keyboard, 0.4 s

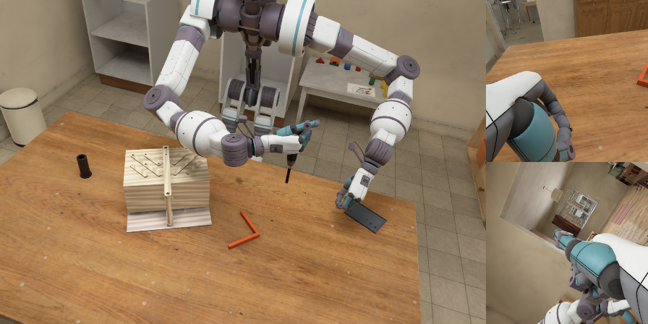R 266 696 1002, 65 -11 75, 75 -5 -66, 0, tips 85 117 99, 32 51 85, 7 49 79. L 456 1058 1005, -43 90 5, 13 1 99, 0, tips 24 -50 133, 28 -66 135, 9 -55 83. Base. Camera 1150, 6 65 75, 100 -8 0

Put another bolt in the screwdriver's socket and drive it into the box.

L> a45 r24 s12 i2 j16
